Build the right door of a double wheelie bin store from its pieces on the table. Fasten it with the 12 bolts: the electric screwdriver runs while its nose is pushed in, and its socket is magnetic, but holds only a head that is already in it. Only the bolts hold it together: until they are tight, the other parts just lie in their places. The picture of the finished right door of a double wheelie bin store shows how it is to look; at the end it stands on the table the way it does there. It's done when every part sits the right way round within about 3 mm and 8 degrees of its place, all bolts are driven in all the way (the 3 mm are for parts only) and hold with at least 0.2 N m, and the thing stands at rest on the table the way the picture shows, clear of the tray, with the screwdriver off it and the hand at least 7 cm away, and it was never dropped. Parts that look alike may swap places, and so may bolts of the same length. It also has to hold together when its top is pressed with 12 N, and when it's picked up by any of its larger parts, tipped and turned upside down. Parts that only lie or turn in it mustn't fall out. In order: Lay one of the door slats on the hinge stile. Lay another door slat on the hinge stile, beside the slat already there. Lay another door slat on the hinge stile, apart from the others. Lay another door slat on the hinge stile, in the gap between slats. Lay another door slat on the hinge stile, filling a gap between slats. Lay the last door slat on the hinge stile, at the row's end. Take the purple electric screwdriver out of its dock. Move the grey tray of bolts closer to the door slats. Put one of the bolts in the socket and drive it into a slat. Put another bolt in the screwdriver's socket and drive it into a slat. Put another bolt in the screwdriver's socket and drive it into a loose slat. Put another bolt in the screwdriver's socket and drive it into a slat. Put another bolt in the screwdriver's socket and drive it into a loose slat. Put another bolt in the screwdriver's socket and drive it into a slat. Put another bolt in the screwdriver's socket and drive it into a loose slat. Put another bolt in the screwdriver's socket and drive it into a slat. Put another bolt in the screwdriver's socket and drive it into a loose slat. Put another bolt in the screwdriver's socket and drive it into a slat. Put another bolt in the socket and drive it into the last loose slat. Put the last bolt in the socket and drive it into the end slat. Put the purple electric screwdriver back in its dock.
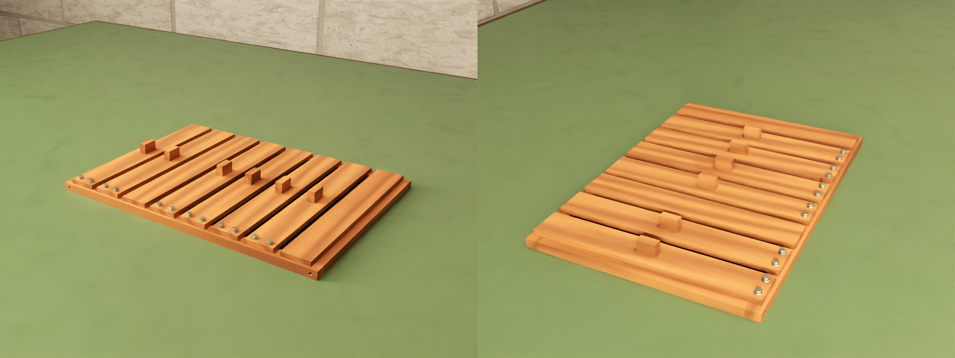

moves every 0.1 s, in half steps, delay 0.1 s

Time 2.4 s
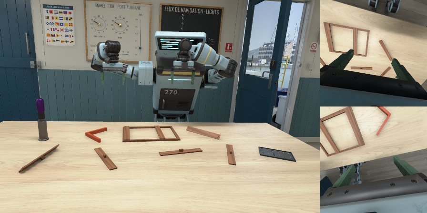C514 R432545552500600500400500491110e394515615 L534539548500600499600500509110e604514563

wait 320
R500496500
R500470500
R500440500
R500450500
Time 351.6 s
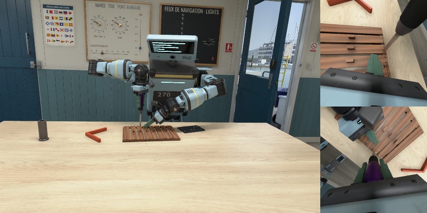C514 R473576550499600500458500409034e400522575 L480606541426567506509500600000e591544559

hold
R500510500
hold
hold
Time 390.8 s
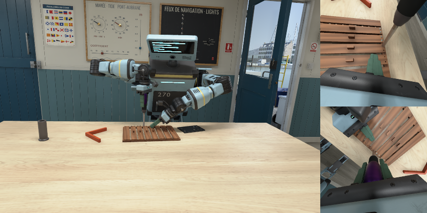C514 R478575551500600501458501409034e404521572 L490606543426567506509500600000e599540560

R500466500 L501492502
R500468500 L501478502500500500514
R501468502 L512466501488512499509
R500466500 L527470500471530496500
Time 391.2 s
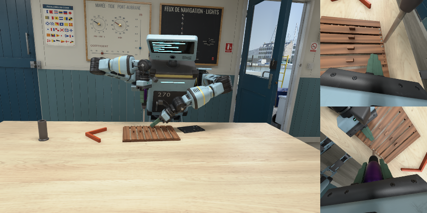C514 R478568551500600500458500409034e404519573 L490604543426567506509500600002e599538560

R500476500 L539482503460548496500
R502488499 L543494505453558495500
L545502504451562496500e529512508
L544502503451564496500
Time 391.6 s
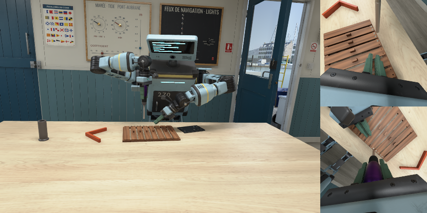C514 R478563551500600500458500409034e405517573 L497599544431572510539526588008e606539562

L545502504452566497500
L546504506452568497500
L545500504453570499500
L544502503457570499500e519506506
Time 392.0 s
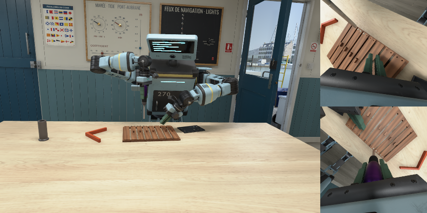C514 R478563551500600500458500409034e405516573 L506600545439578514574550546008e612541563

L545502504460570500500
L542498504461570502500
L543500505462572504500e516504505
L545502504462574505500
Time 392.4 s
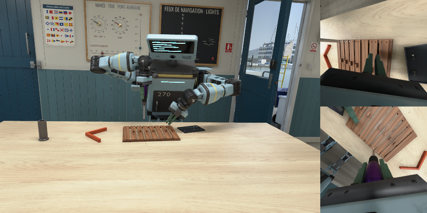C514 R478563551500600500458500409034e405517573 L516600546447583519582555487008e616543565

L544502503466574504500
R500498500 L544498503467576505500
L544500503470576506500e512500505
L542500504470576508500
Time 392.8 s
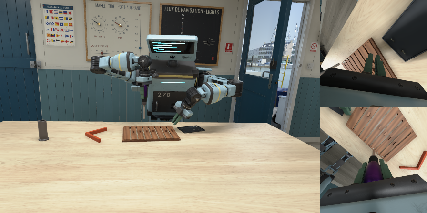C514 R478563551500600500458500409034e405517573 L525600547456587524558547433008e619545566

L542500504472576507500
L546504506473578509500
L545502504476578510500e512500505
L545502504479578511500
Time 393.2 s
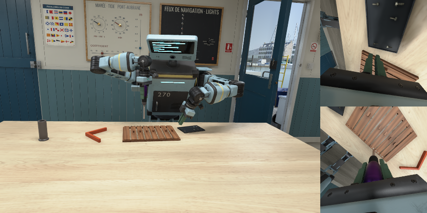C514 R478563551500600500458500409034e405517573 L536600548466590528501530405008e623546568

L544500503481580512500
L545502504483580511500e510502506
L544502503484578513500
L547502504487580513500
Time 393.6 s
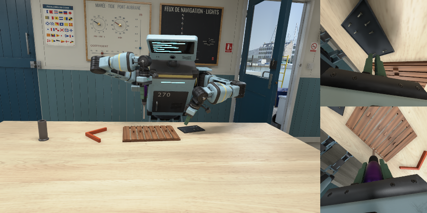C514 R478563551500600500458500409034e405517573 L545600549476592532451517414008e625546569

L547502504489580514500e512502505
Re501494502 L546500502491578513500
L537506502493562513500
L523516502497536508500
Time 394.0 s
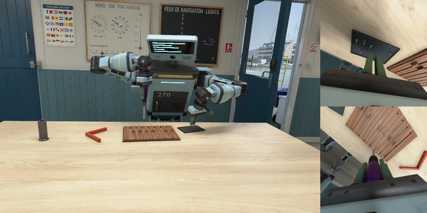C514 R478563551500600500457500409034e405516573 L556600549487593535408502461008e628546571

L513518503499516503500
hold
hold
hold
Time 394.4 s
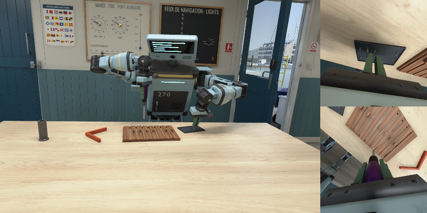C514 R478563551500600500458500409034e405516573 L558603549489593536404500471008e629548572

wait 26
L498502501
L497510504
L496520509500498500500
L496524511
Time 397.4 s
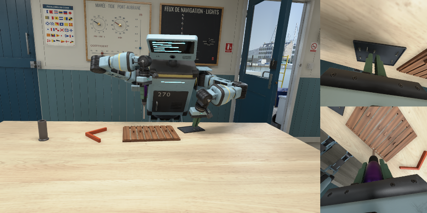C514 R478563551500600500458500409034e405516573 L558605550489593536404500471008e628549572

L496524511
L497520508
L498512505
L498504501
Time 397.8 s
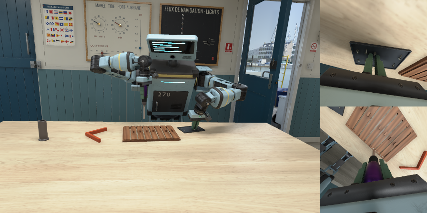C514 R478563551500600500458500409034e405516573 L557609552489593536404500470008e629551572

hold
hold
L500502500500500500492
hold
hold
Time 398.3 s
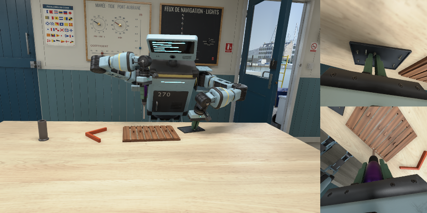C514 R478563551500600500458500409034e405516573 L557609552489593536404500470002e628551572

hold
hold
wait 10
R504498500 L500498500
R513498503500496500500 L502488495
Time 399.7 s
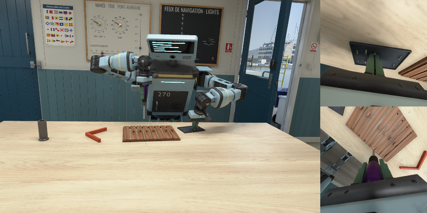C514 R478563551500600500458500409034e405516573 L557609552489593536404500470002e628551572

R522496504500492500500 L503478492502492499500
R533494504500490500500 L501474493503476496500
R537494502500490500500 L500478496505456493500
R538494501500490500500 L498486496511436490500e518488509
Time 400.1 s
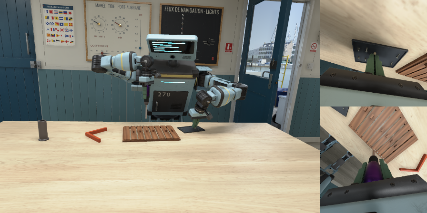C514 R484563551500600500463500407034e410515569 L557605551486592536409502459002e630549573

R538494504500488500500 L497492499514426488500
R538494504500488500500 L496494500514424488500
R540494504499490498500e534486483 L496492500516424487500
R540496504499490498500 L496492500521424487500
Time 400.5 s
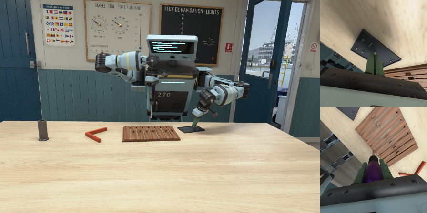C514 R492562552500600500471500404034e417513565 L556603550475591534443515419002e634548575

R538496505500488500500 L497492499523424488500e520492513
R538496504500488500500 L496494500524424490500
R538494504500490500500 L496492500527426491500
R538494504500490500500e536486487 L496490500529428490500e516492514
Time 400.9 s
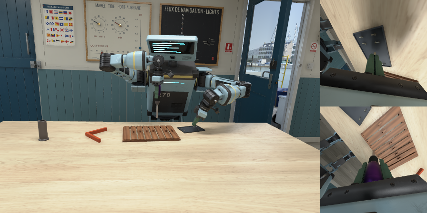C514 R499561553500600500478500403034e423512562 L555602550465588532490530405002e637547577

R538496504500490500500 L496492500531428491500
R539496503499488498500 L496492500532428493500
R538498504499488498500 L496494502535430494500e519494515
R538496504500490500500 L496492502537430493500
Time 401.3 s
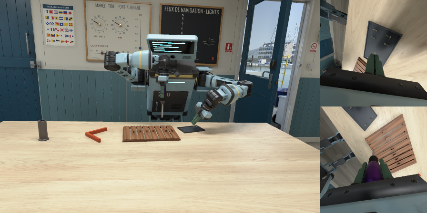C514 R507561553500600500486500401034e431510559 L554600550454584529540549423002e641546580

R538494504500490500500 L495492503541430493500
R538494504500488500500 L494496505542432495500
R538494504500488500500e537490493 L494500505544434494500
R537496502500490500500 L496502504545436496500
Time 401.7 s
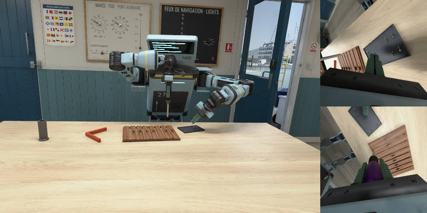C514 R516560554500600500495500400034e441509556 L553598551442577526574563476002e645545584

R538496504500490500500 L496502504547436496500
R538496504500488500500 L497502504550436497500e514496515
R538492504499488498500 L497500504550438497500
R538492504499488498500 L495500503553440498500
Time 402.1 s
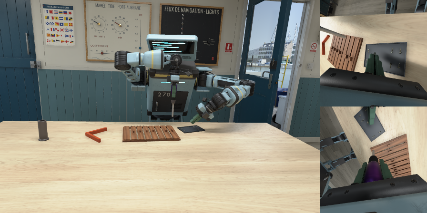C514 R524559555500600500502500400034e447509555 L552599551434571523575561527002e648545587

R538494504500490500500 L495502503554442500500
R538494504500490500500 L496504502555444499500
R538494504500490500500 L497504504558446500500e509494509
R539496503499488498500e538494501 L493502504559446502500
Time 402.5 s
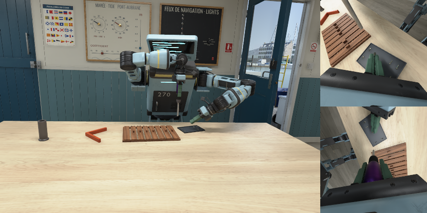C514 R532558555500600500510500401034e455509554 L551599552425563519552539576002e650546590

R537500502499488498500 L495500503559448502500
R535504503500490500500 L495500503562450503500
R526512503500494500500 L487504504553460503500
R517516503 L472506507535474503500
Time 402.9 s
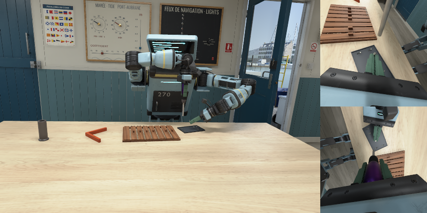C514 R540558556500600500518500402034e462508554 L550600552418555515517498599002e652545592

R507518501 L462506510519486502500
R502518499 L463502507
R499512498 L473500504
R500504500
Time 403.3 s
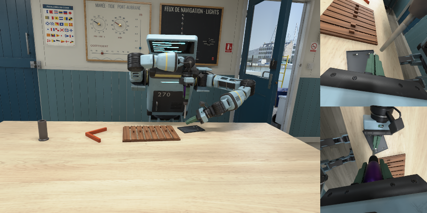C514 R542562556501600500519500402034e465511553 L543601554415551513504481598002e649546589

L497500499
hold
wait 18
R499498498
R499500494500498500500
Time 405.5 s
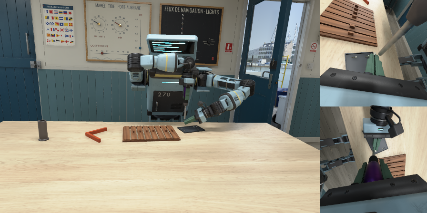C514 R542563556501600500519500402034e465511553 L542601554415551513504481598002e649546588

R497504490
R497506490500498500500
R498506492
R498506496
